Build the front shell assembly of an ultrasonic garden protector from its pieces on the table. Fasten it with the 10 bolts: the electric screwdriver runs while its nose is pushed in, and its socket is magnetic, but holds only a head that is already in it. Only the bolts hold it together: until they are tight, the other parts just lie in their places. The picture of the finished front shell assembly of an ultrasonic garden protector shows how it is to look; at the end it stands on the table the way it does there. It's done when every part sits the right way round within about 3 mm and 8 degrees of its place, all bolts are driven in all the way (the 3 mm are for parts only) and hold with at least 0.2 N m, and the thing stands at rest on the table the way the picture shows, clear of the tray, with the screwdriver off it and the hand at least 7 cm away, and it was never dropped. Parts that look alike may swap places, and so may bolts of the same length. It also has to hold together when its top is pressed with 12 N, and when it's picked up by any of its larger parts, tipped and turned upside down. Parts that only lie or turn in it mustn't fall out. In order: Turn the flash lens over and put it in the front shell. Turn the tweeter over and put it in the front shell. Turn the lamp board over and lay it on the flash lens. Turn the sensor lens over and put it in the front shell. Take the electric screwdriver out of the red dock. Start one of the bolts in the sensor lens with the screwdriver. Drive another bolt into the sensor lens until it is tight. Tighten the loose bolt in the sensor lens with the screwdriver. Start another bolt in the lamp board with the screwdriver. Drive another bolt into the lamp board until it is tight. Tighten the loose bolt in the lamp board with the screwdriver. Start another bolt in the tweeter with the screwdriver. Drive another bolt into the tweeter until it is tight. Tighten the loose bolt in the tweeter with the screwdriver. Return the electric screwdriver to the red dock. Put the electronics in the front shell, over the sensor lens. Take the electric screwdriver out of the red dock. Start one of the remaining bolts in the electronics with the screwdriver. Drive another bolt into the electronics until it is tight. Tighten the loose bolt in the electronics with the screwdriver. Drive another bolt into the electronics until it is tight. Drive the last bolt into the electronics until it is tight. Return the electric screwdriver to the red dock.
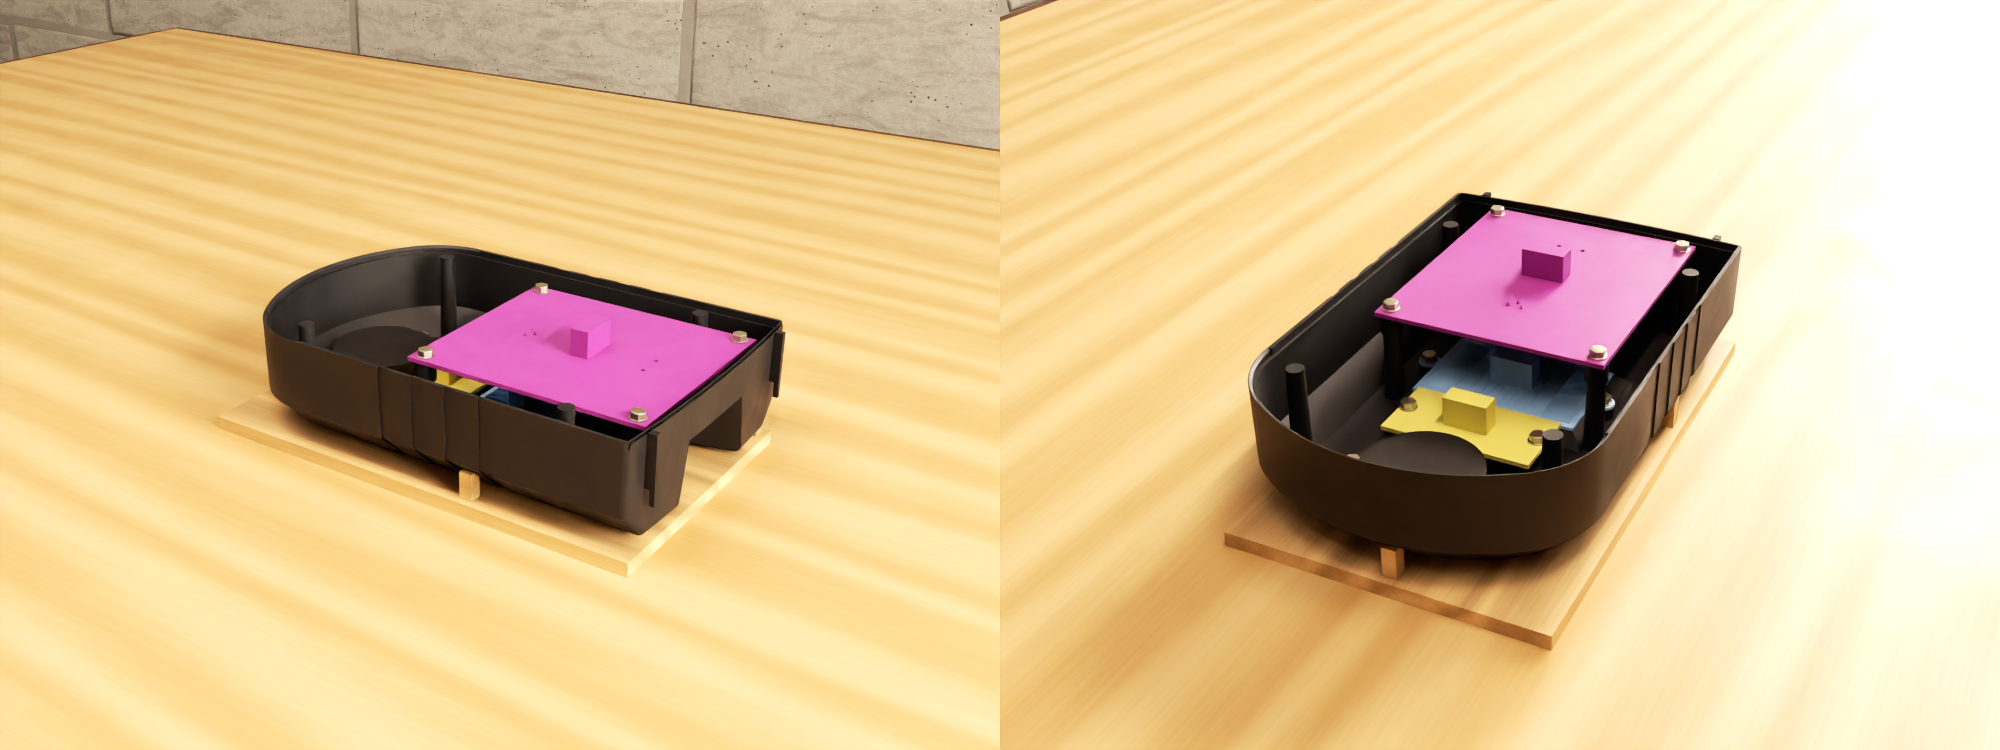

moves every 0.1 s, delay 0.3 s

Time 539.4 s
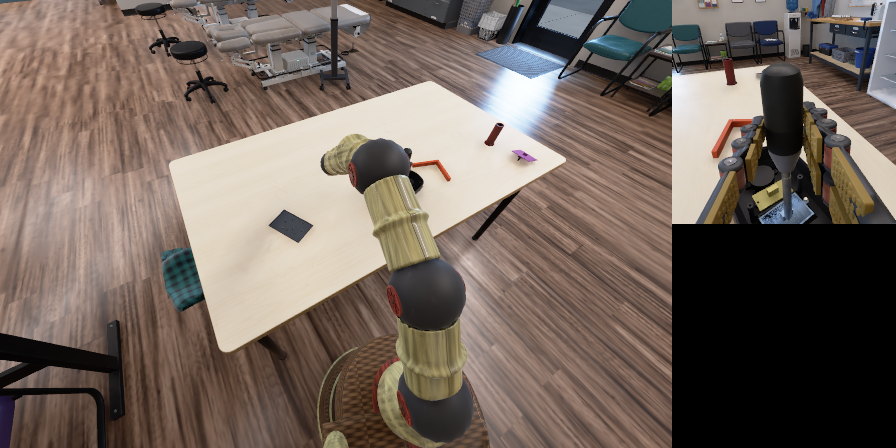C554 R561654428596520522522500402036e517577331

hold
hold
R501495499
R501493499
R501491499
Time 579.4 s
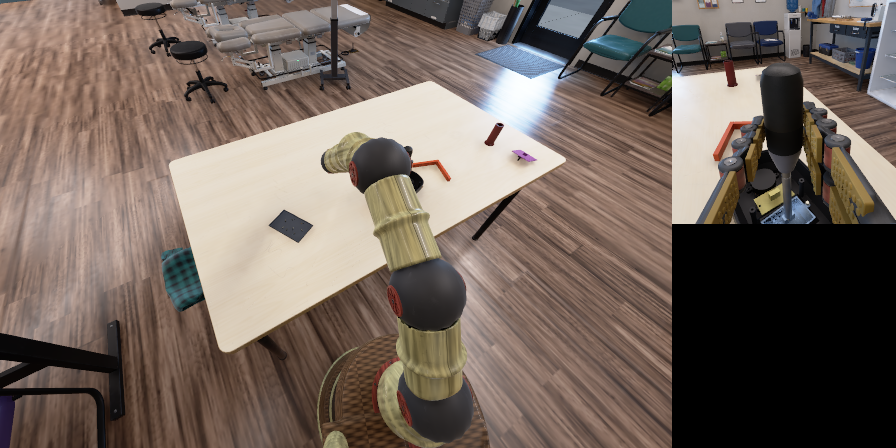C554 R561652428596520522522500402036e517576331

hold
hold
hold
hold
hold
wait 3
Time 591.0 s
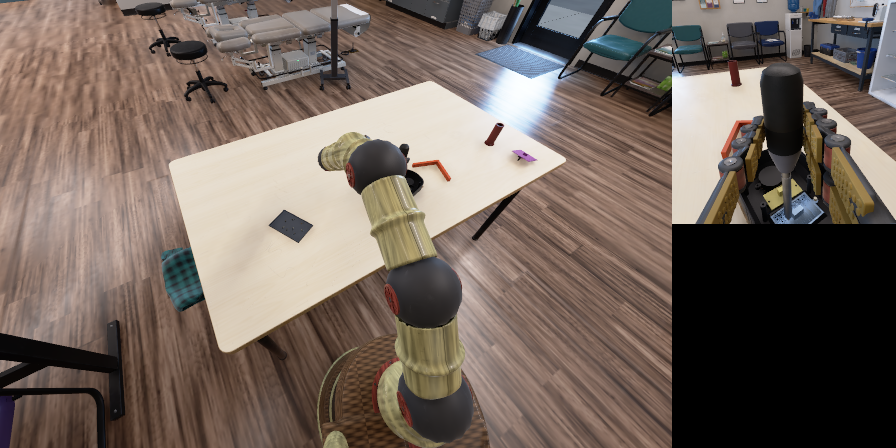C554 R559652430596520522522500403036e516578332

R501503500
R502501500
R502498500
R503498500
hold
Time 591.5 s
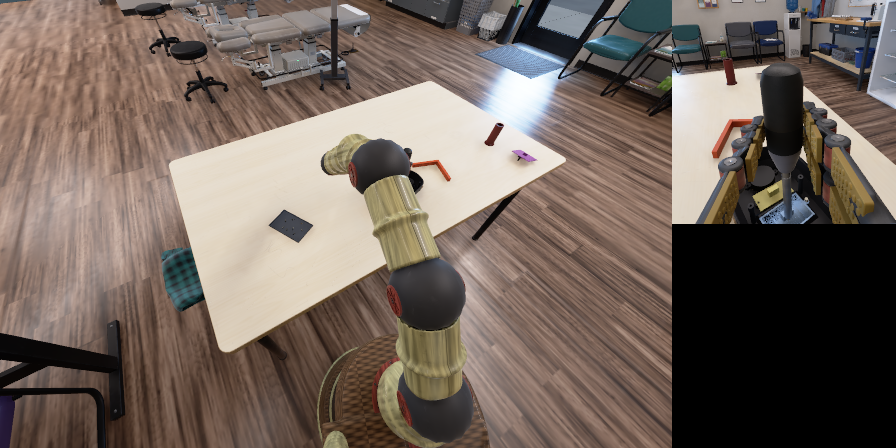C554 R561654428596520522522500402036e517577332

R502498500
R501495499
R500492498
R500491498
R500491499
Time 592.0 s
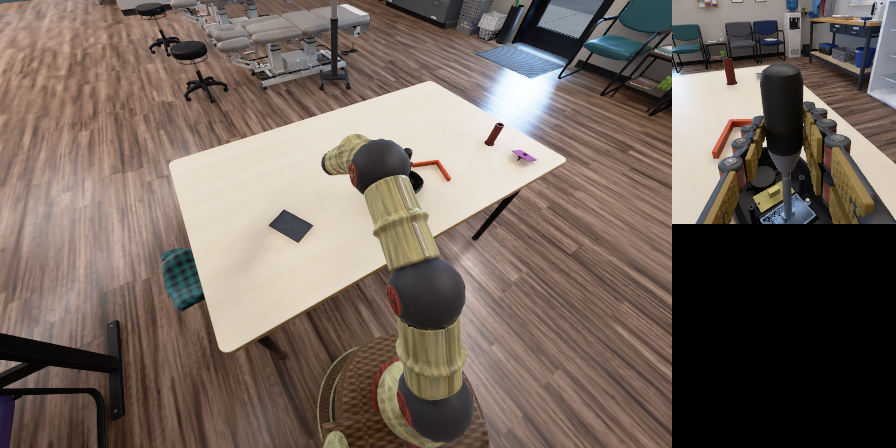C554 R562655428596520522522500402036e517578332

hold
R501496499
hold
hold
hold
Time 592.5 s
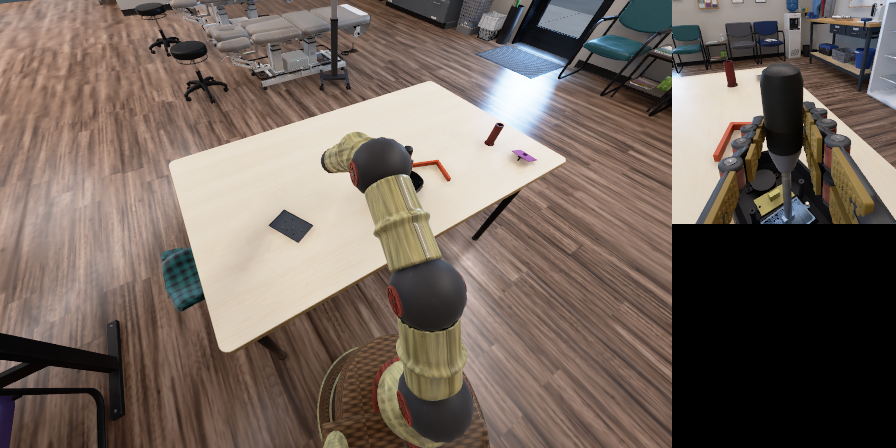C554 R561652428596520522522500402036e517576331

hold
hold
hold
hold
hold
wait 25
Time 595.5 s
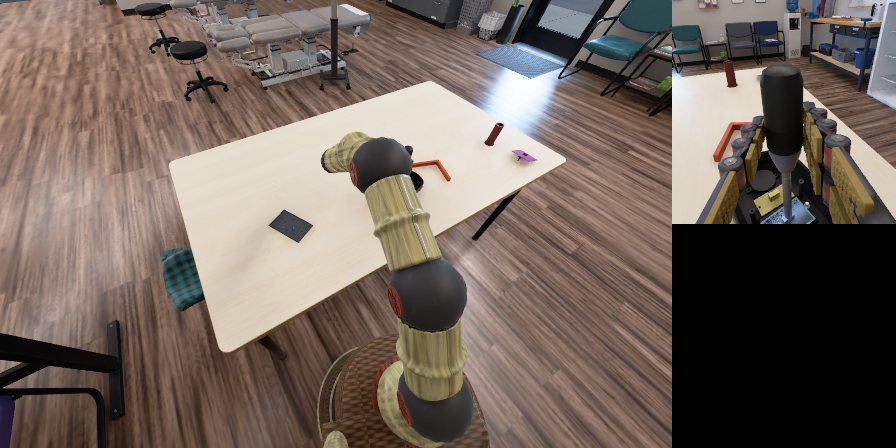C554 R561652428596520522522500402036e517576331

hold
hold
hold
hold
hold
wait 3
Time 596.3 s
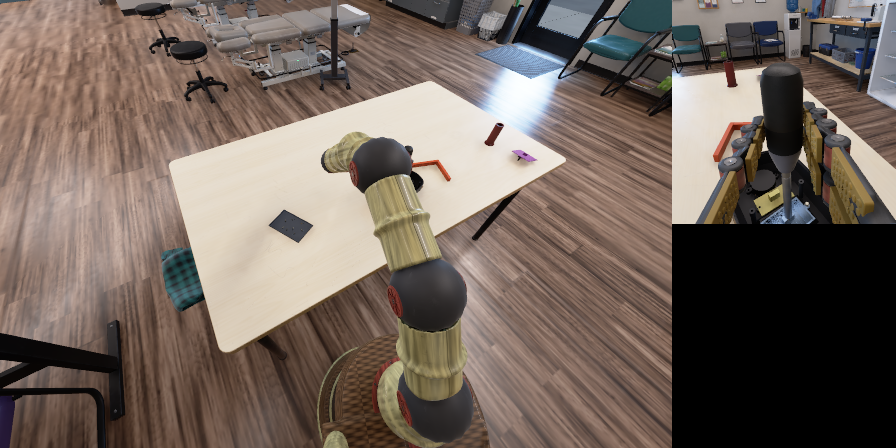C554 R561652428596520522522500402036e517576331

hold
hold
hold
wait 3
R500497500
R499497502
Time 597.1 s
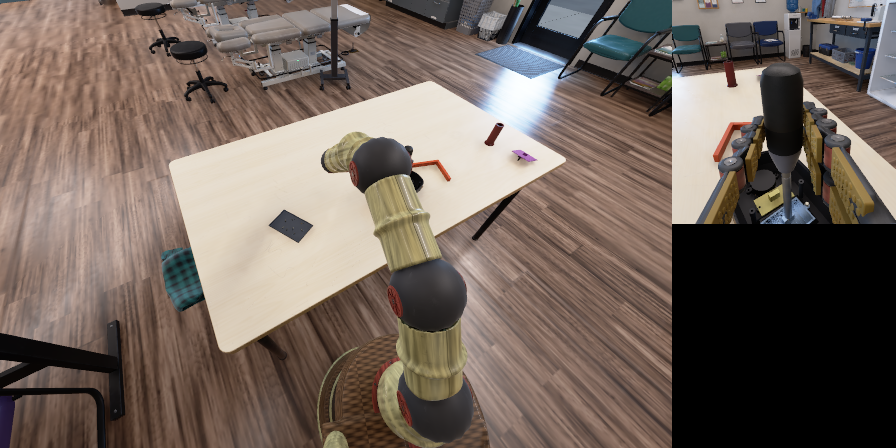C554 R561652428596520522522500402036e517576331

R496498505
R493498508
R491498511
R491499511
R493501509
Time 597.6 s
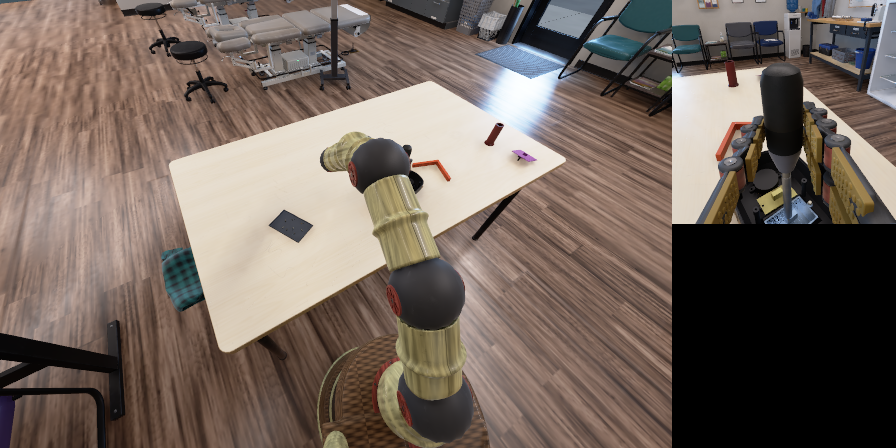C554 R560652430596520522522500402036e517577332

R496504505
R499505502
R501506499
R501503499
hold
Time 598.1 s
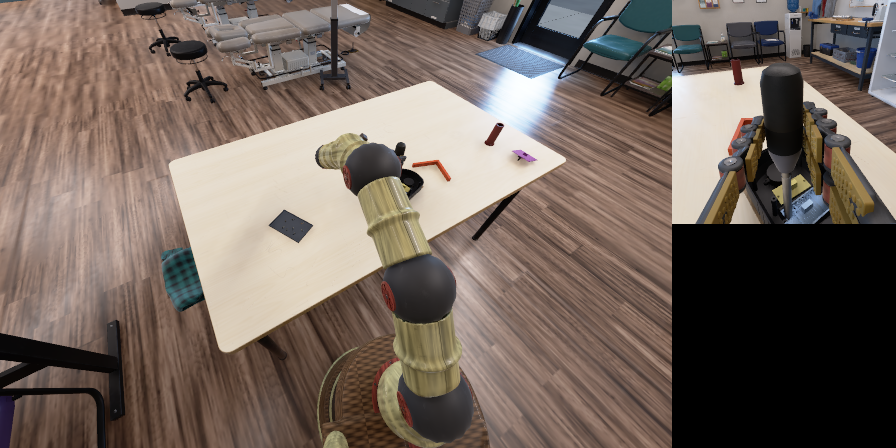C554 R556653434596520521522500402036e515582335

hold
hold
hold
hold
hold
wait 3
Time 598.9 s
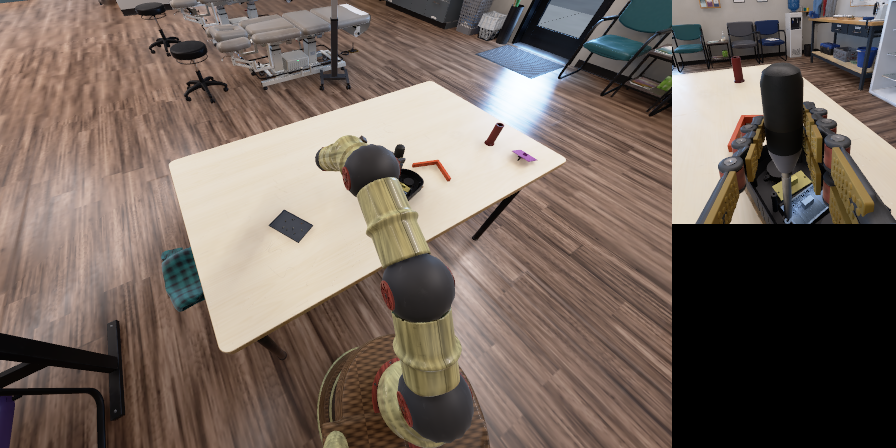C554 R556655434596520522522500402036e514583335

hold
hold
hold
hold
hold
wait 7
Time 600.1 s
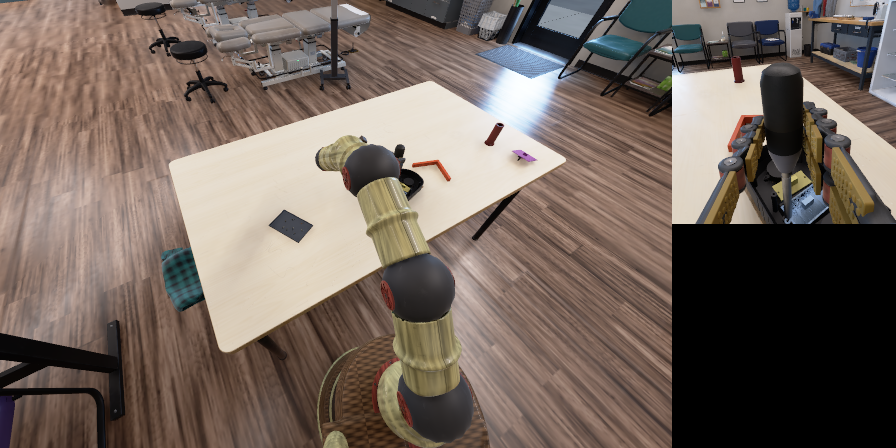C554 R556655434596520522522500402036e514583335

hold
hold
hold
hold
hold
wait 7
